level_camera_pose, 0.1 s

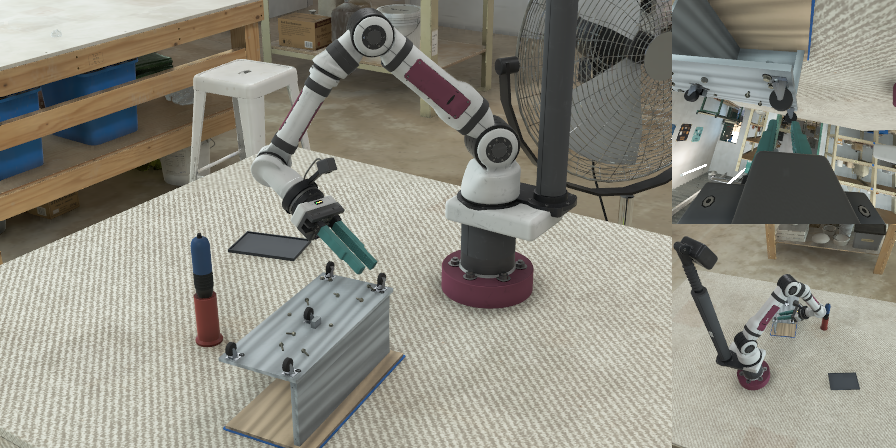R 21 724 1457, 62 48 -61, 65 12 75, 20. Camera 887, -1 41 91, 100 3 0
R505681614562548439565512575020

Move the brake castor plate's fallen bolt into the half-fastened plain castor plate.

R506682614559541431575503566020
